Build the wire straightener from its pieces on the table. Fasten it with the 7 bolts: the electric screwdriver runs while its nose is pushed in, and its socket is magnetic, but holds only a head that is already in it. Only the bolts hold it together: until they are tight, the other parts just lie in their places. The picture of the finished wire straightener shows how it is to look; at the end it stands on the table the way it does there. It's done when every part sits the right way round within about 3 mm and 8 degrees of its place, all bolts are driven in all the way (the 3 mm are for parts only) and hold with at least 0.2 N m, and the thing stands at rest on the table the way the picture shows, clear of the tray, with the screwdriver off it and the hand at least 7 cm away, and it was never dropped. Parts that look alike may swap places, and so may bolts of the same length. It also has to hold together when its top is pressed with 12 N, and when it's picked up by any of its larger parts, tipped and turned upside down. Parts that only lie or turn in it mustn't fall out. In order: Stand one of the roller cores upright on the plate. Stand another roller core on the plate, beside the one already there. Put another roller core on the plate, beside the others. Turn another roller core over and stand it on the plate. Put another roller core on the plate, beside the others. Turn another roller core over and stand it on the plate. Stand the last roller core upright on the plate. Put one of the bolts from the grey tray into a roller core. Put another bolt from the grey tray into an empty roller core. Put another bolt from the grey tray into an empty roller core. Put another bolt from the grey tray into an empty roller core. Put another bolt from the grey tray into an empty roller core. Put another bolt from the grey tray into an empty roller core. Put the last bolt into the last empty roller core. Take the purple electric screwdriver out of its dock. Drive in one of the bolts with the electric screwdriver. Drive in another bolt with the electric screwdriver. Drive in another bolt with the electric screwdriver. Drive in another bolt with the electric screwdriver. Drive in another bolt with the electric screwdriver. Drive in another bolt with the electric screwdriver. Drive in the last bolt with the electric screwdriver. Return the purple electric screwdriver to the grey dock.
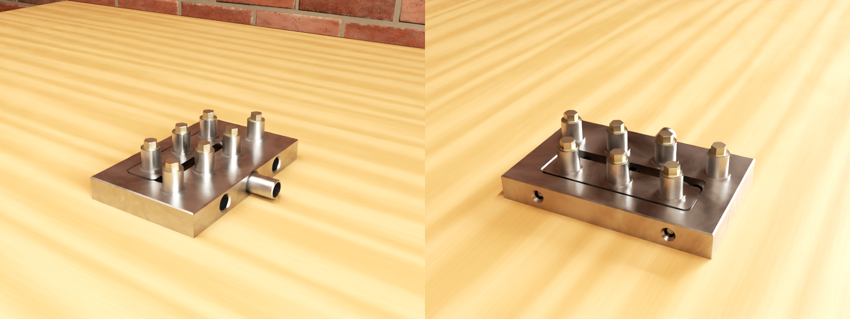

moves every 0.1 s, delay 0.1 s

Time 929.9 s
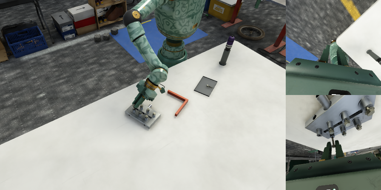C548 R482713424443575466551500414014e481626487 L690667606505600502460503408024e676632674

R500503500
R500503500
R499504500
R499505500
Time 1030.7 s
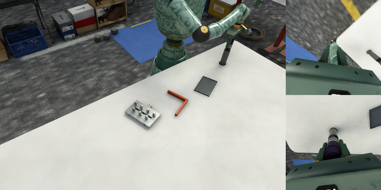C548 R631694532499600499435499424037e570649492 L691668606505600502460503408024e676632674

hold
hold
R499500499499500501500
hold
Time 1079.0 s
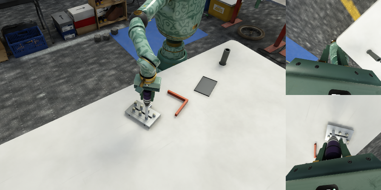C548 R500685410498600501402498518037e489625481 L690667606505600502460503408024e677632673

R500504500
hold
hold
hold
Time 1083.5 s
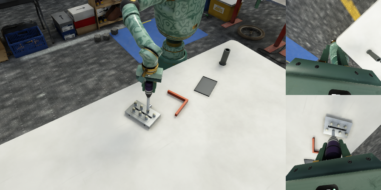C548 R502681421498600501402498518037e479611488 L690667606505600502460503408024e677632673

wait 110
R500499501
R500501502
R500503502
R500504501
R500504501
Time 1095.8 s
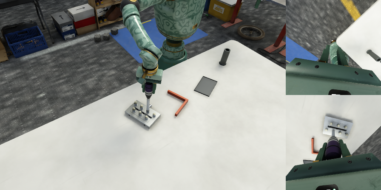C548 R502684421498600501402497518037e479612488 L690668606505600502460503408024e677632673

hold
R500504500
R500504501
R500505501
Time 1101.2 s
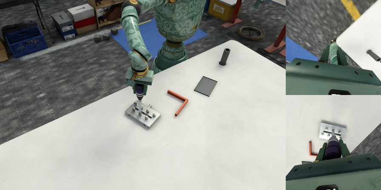C548 R492682417498600502402498518037e480614487 L690667606505600502460503408024e677633673

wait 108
R500499500
R500501500
R501503500
R500504500
R500505501
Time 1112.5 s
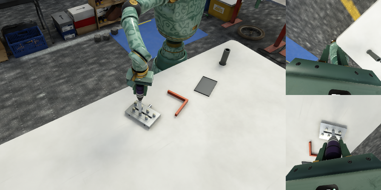C548 R492682416498600502402498518037e481615486 L690667606505600502460503408024e677633673

R500506501
hold
hold
R500502501500500499500
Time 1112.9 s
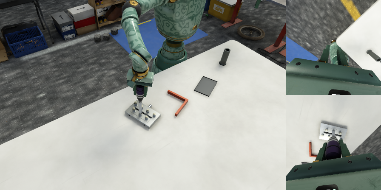C548 R492684416498600502402497518037e481616486 L690668606505600502460503408024e677633673

R500503500
R500504500
hold
hold
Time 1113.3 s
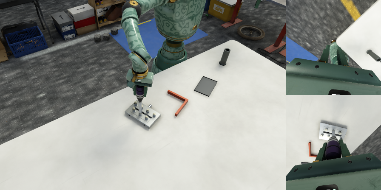C548 R492684417498600502402498518037e481615486 L690667606505600502460503408024e677633673

R500504500
hold
hold
R500504500
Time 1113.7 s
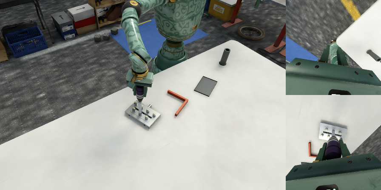C548 R492684417498600501402498518037e481615486 L690668606505600502460503408024e677633673

hold
R501504500
hold
R500504499
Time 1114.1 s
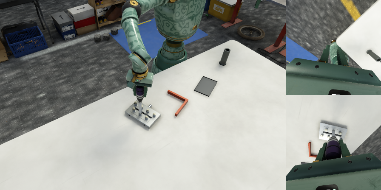C548 R492685417498600501402498518037e481615486 L690667606505600502460503408024e677633673

hold
R500504500
R501504500
R501504500
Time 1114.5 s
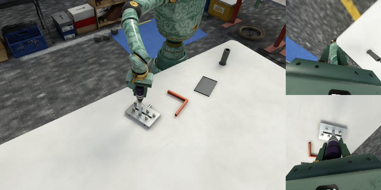C548 R492685417498600502402498518037e481616486 L690667606505600502460503408024e677633673

R500505500
hold
hold
hold
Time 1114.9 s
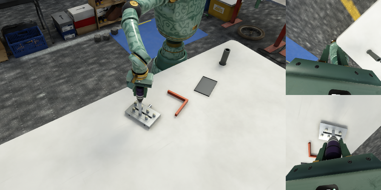C548 R492685417498600501402498518037e481616486 L690667606505600502460503408024e677633673

R500505500
hold
hold
hold
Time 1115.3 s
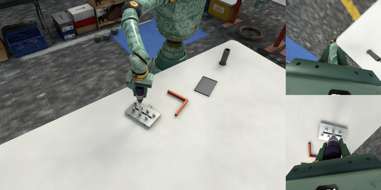C548 R492686417498600501402498518037e481616486 L690667606505600502460503408024e677633673

R501505499
hold
hold
R500504500
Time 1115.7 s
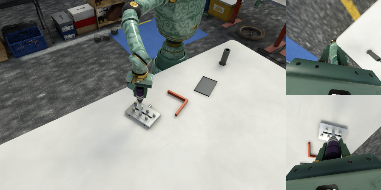C548 R492686417498600502402498517037e481617486 L690667606505600502460503408024e677633673

R500505500
hold
hold
hold
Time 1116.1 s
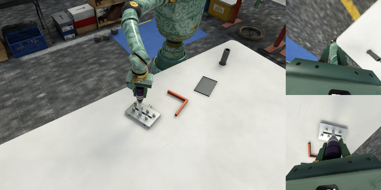C548 R492686417498600501402498518037e481616486 L690667606505600502460503408024e677633673

hold
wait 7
R501503499
R500499499
R501493501
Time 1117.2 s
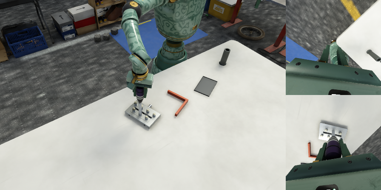C548 R492686417498600502402498518037e481617486 L690667606505600502460503408024e677633673

R502486505
R503481511
R505485521
R504494525
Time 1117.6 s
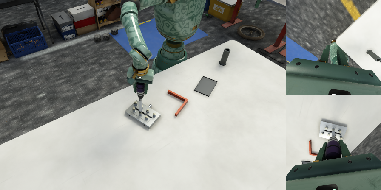C548 R493681420498600501402498518037e480609488 L690667606505600502460503408024e677633673

R501499519
R500501511
R500501505
R501501503
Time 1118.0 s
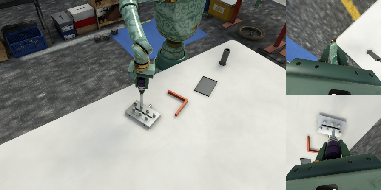C548 R494681427499600501402498518037e478599492 L690667606505600502460503408024e677633673

hold
R500499502
hold
hold
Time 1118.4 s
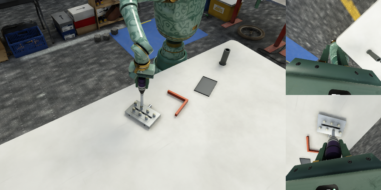C548 R494682427499600502402498518037e478599492 L690667606505600502460503409024e677633673

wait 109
R500499500
R499501500
R499503501
R499504501
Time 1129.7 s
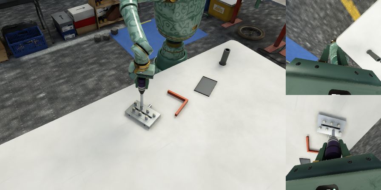C548 R494682427498600502402498518037e478599492 L690667606505600502460503408024e677633673

R500505501
R500505500
hold
R499504500
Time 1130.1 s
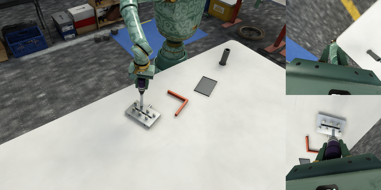C548 R494683428499600502402498518037e478600492 L690668606505600502460503408024e677633673

hold
hold
R500504500
hold
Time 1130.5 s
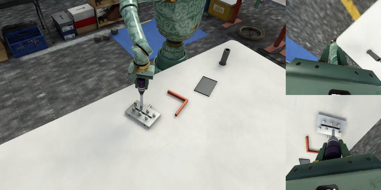C548 R494683428498600502402498518037e478600492 L690668606505600502460503408024e677633673

R500504500
R500504500
hold
R500504500
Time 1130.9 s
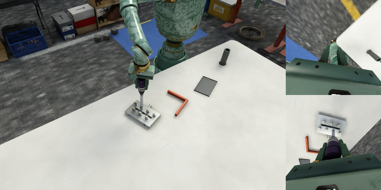C548 R494684428498600502402498518037e478600492 L690668606505600502460503408024e677633673

R500502500
R500503501
hold
R500503500
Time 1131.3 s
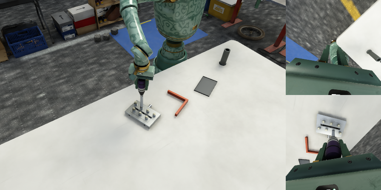C548 R494685428498600501402498518037e478600492 L690667606505600502460503408024e677633673

R500504500
hold
R499504500
hold
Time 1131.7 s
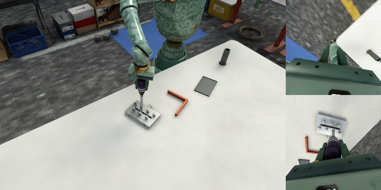C548 R494685428498600502402498518037e478600491 L690667606505600502460503408024e677633673

R500504500
hold
R500504500
hold
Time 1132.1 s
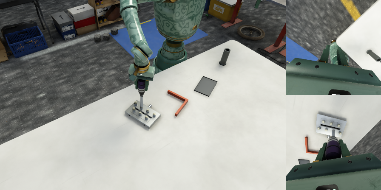C548 R494685428498600502402498518037e478601491 L690668606505600502460503408024e677633673

R500504500
hold
R500504500
hold
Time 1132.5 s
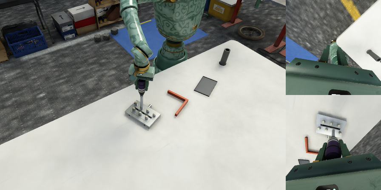C548 R494686428498600502402498518037e478601491 L690667606505600502460503408024e677633673

R499504500
hold
R500504500
R500505500
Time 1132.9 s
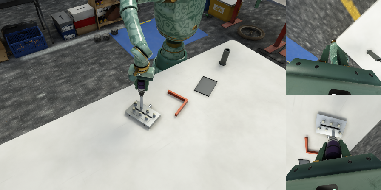C548 R494686428499600502402498518037e478601491 L690667606505600502460503408024e677633673

hold
hold
hold
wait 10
R500500500
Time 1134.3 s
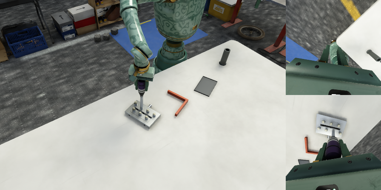C548 R494686428498600502402498518037e478601491 L690667606505600502460503408024e677633673

R500495501
R497489499
R492482496
R484482493
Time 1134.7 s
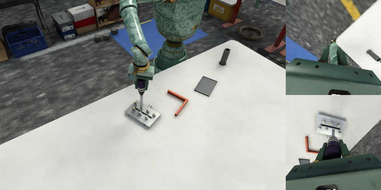C548 R493683427499600502402499518037e478600492 L690667606505600502460503408024e677633673

R478491491
R480499491
R487502494
R494502498
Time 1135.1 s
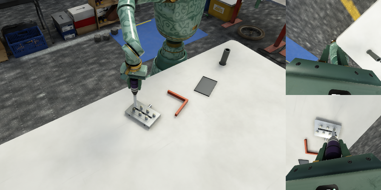C548 R485680423499600502402499518037e477601491 L690667606505600502460503408024e677633673

R497500500
R498499500
R498500500
hold
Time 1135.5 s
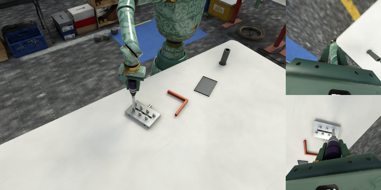C548 R483681423499600502402498518037e478603491 L690667606505600502460503408024e677633673

hold
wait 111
R500500500
R501502500
R501504501
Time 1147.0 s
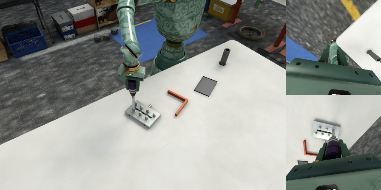C548 R483682423499600502402498518037e478603491 L690667606505600502460503408024e677633673

R500505501
R500506500
hold
hold
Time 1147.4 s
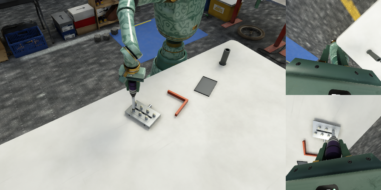C548 R483683423498600502402498518037e478604490 L690668606505600502460503408024e677633673

R500504500
hold
hold
hold
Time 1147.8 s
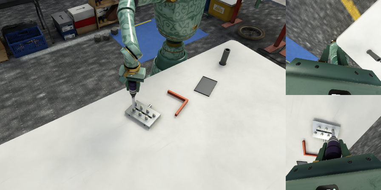C548 R483683423498600502402498518037e478604490 L690668606505600502460503408024e677633673

R500505500
hold
hold
hold
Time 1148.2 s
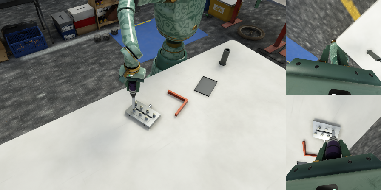C548 R483683423498600502402498518037e478604490 L690668606505600502460503408024e677633673

R498505500
hold
R500505502
hold
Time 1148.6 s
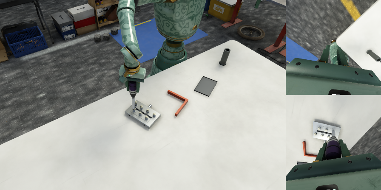C548 R483683423498600501402498518037e478604491 L690667606505600502460503409024e677633673

hold
hold
hold
R500506502
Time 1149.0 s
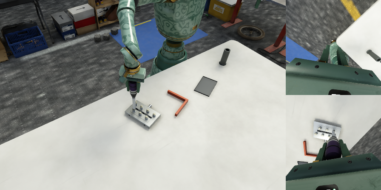C548 R484683423498600500402498518037e478604491 L690668606505600502460503408024e677633673

hold
R501505500
hold
R499505500
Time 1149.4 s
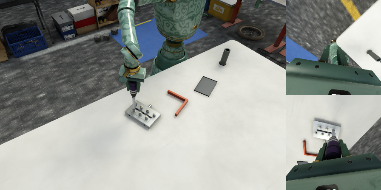C548 R484683423499600501402499518037e478604490 L691668606505600502460503408024e677633673

hold
hold
hold
R499506499
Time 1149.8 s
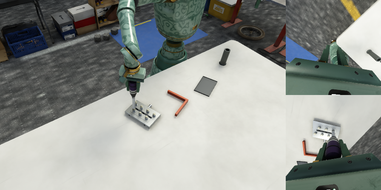C548 R484683423499600502402498518037e478604490 L690668606505600502460503408024e677633673

hold
R501505502
hold
hold
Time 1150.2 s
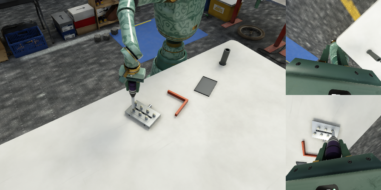C548 R483684423498600502402497518037e478604490 L690667606505600501460503409024e677633673

hold
hold
hold
R501506500
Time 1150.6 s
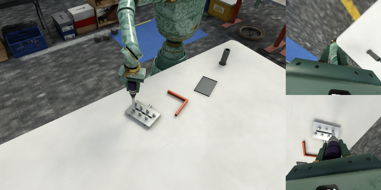C548 R483684423498600501402497518037e478604490 L690667606505600502460503408024e677633673

hold
hold
hold
hold
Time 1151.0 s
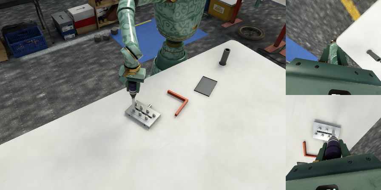C548 R483684423497600501402497518037e478604490 L690667606505600502460503408024e677633673

hold
hold
hold
hold
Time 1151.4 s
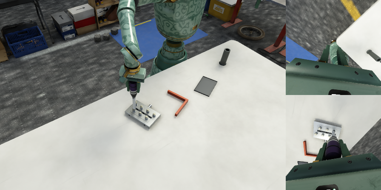C548 R484684422498600500402498518037e478604490 L690668606505600502460503408024e677633673

hold
R502503499
R499499498
R499497500
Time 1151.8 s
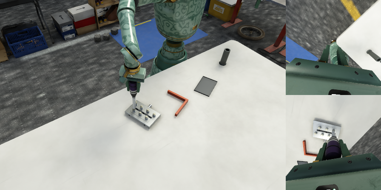C548 R484683423499600501402499518037e478604490 L691668606505600502460503408024e677633673

R500497502
R500496501
R500495500
R500496501
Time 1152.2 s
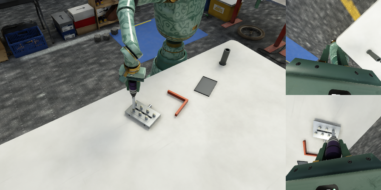C548 R483682423498600502402498518037e478603491 L690667606505600502460503408024e677633673

R500497501
hold
hold
hold
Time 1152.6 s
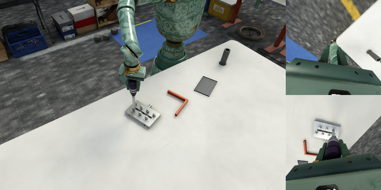C548 R484682423499600502402498518037e477603491 L690667606505600502460503408024e677633673

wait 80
R500500500
R499503501
R499505501
R500504501
